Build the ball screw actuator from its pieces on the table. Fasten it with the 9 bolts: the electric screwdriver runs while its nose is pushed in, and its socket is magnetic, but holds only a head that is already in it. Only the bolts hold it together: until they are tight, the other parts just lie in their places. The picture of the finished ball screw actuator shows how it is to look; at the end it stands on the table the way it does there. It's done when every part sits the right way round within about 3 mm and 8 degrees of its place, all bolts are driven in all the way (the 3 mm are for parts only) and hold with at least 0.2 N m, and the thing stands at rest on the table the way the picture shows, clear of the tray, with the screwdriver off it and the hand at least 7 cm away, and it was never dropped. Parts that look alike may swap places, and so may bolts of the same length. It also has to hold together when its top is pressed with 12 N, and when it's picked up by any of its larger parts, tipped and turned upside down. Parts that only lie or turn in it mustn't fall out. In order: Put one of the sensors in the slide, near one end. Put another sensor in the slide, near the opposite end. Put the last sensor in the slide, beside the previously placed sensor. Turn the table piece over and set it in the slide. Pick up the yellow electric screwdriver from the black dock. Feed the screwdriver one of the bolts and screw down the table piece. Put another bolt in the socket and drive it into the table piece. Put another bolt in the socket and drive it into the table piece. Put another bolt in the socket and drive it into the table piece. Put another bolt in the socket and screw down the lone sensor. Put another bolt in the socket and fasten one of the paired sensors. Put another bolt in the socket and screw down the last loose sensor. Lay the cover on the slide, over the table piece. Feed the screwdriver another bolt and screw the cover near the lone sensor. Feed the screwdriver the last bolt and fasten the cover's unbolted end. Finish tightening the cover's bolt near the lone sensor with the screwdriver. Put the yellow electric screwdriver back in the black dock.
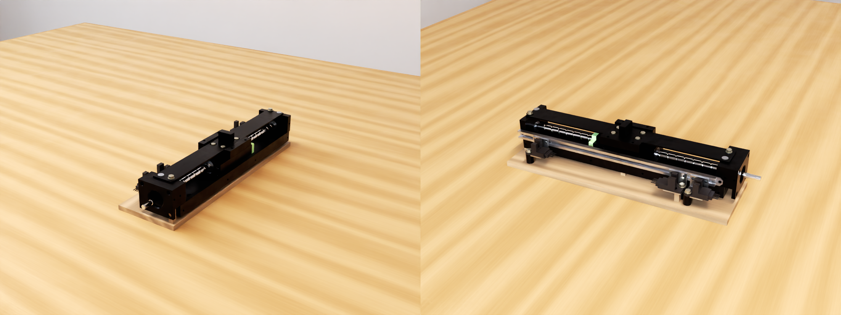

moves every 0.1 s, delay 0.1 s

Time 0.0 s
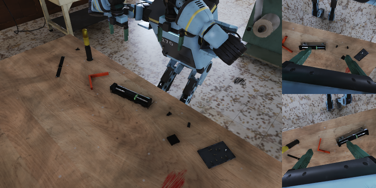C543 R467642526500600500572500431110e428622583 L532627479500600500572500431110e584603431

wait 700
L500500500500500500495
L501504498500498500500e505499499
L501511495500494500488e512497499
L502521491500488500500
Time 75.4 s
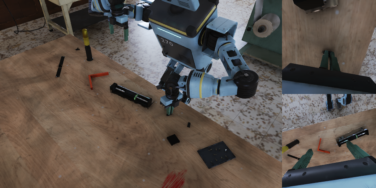C543 R467642526500600500572500431110e428622583 L538713446501600500583500556007e609641424

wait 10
L500496500
L499488500
L498479501500503500500
L496470505500509500500
L492465511500516500500
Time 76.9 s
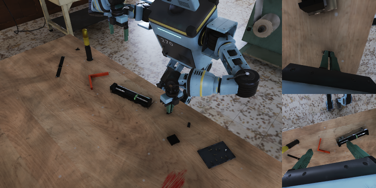C543 R467642526500600500572500431110e428622583 L538708446500600500584500554007e610639424

L484466517500525500500
L476474522501531500500
L470486528501533499500e459491501
Re500500500 L467495531500533500500
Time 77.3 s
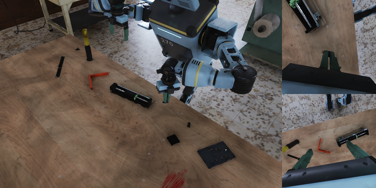C543 R467642526500600500572500431110e428622583 L531694453500600500598500522007e602634423

L465502532500533501500
L467508530500531500500e454503508
L469510527500529500500
L476516522500524500500
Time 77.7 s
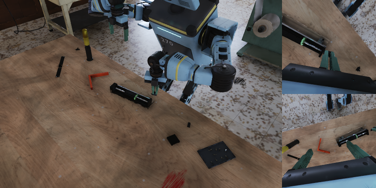C543 R466642526500600500572500431110e428622583 L516694466501600500596499472007e581633426

L486521514500515501500
L494522507500507501500
L499518502
L500512500
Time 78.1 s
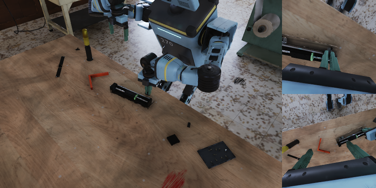C543 R467642526500600500572500431110e428623583 L509702473501600500586499449007e571638429

L500505500
hold
hold
hold
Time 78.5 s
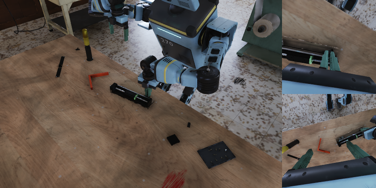C543 R467642526500600500572500431110e428623583 L509706473500600500586500449007e571640429

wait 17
L500501500
L501504498
L502506497
L502505498
L501504500
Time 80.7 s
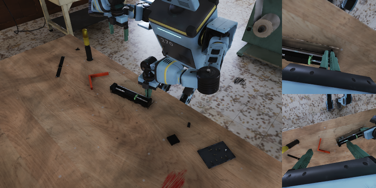C543 R467642526500600500572500431110e428623583 L509707473500600500586500449007e571640429

L501503500
L501502500
hold
L500501500
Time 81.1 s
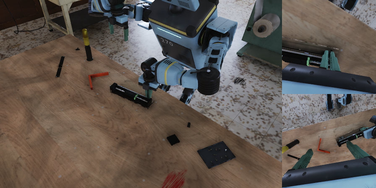C543 R467642526500600500572500431110e428623583 L510708473500600500586500449007e572641429

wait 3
L500501500500500500514
L501500500500500500507
Le500496500
hold
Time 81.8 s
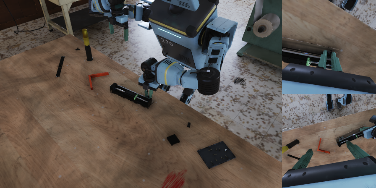C543 R467642526500600500572500431110e428623583 L510708473500600500586500449015e571641429

L499497500
L499490501
L499485501
L501486500
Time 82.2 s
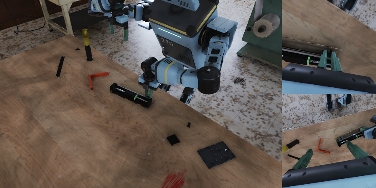C543 R467642526500600500572500431110e428622583 L510706473500600500586500449014e571639429

L501489500
L500494500
hold
hold
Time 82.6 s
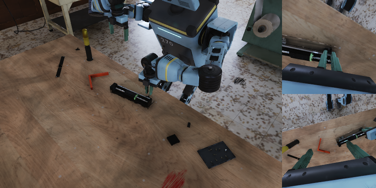C543 R467642526500600500572500431110e428622583 L510702473500600500586500449014e572637428

hold
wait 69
L501494500500501500500
L502486499500502500500
L510486491500508500500
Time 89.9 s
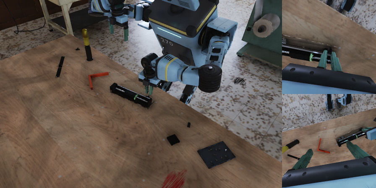C543 R467642526500600500572500431110e428622583 L510701473500600500586500448014e572637428

L521491481500516500504
L529497473500522500500e539495490
L533502470500525500500
L534504468500526500500
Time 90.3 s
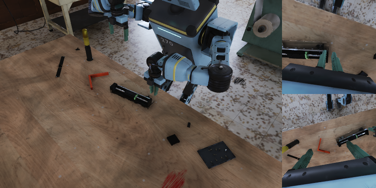C543 R467642526500600500572500431110e428622583 L518697466500600500572500431018e583634425

L534504467500527499500
L534504467500527499500
L535505468500526499500e546498502
L536505468500526500500
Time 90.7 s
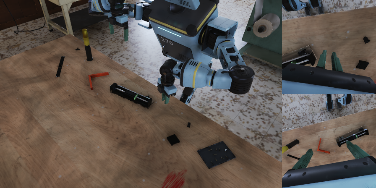C543 R467642526500600500572500431110e428622583 L533698451500600500539500408018e604635423

L535504468500527500500
L536504467500527500500
L536503466499527500500
L532507470499524500500
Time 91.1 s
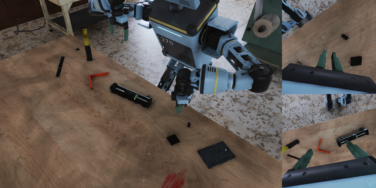C543 R467642526500600500572500431110e428622583 L549700437500600501500501400018e625634427

L525512477500519499500
L515515486500512499500
L506515494
L502510499
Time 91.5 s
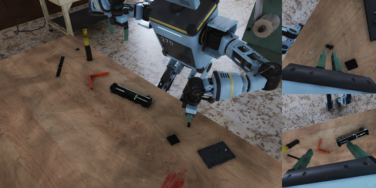C543 R467642526500600500572500431110e428622583 L560705427501600501472501404018e636636431

hold
hold
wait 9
L500501500
L500503500
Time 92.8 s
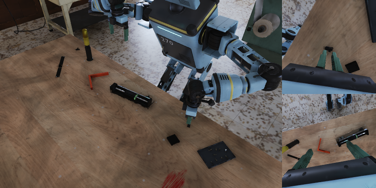C543 R467642526500600500572500431110e428622583 L561707427501600500471501404018e636636431

L501507500
L501509499
L501509499
L501508499
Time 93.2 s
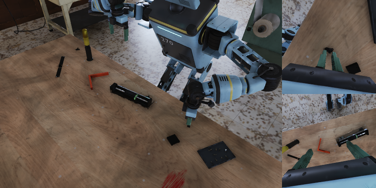C543 R467642526500600500572500431110e428622583 L561710427501600500471501404018e635637431

L501507499
L500505499
L500502500
hold
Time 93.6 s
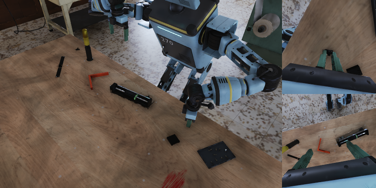C543 R467642526500600500572500431110e428622583 L561713426501600500471501404018e635638431

L500500500500500500482
L500500500
hold
hold
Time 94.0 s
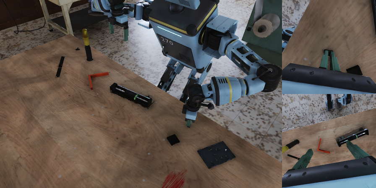C543 R467642526500600500572500431110e428622583 L561713426501600500471501404007e635638431

hold
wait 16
R500494500e501493501 L500495500
R499485500e502483503 L500487501500501500500
R495495504e501483515 L495478504500504500500e499495499
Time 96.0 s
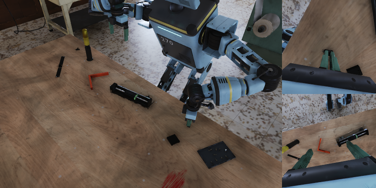C543 R467641526500600500572500431110e428621583 L561712426501600500471501404007e635637431

R487520510e499493531 L487473509500508500500
R482538514e499501538 L478470517500514500500
R482544513e499507536 L469470523500519500500
R484547513 L466480528500522499500
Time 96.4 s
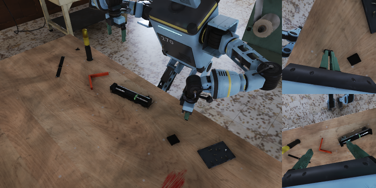C543 R462647530500600500572500431110e428616595 L556700430500600500459500409007e632634429

R485543512 L463485529500523500500
R484543513 L463491529500522500500
R483543514 L463495528500522500500
R484542513 L462498529501522500500
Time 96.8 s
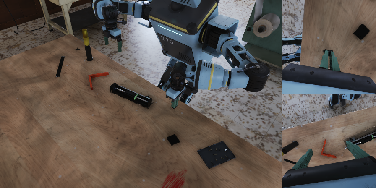C543 R455667535500600500572500431110e428626606 L540694443501600499431500428007e614632424

R486540510 L460499529501522501500e450498498
R489532507e503511514 L460500529500522501500
R491521506 L463499528500521500500e452500505
R494510503e502501506 L463499528500521501500
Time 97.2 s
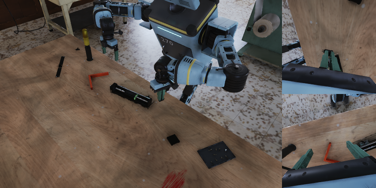C543 R448684540501600500572500431110e429634615 L523693455501600500411501455007e592631424

R499506502 L465502529500521500500
L463497529500521501500
L464503531500522500500
L462501531500522501500
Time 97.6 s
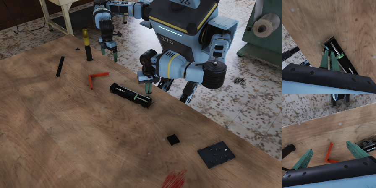C543 R447687541500600500572500431110e430634616 L506693468501600500401501486007e572632429

L462501531500521501500
L462502530500522500500
L463503528500522500500
L464506527500521501500
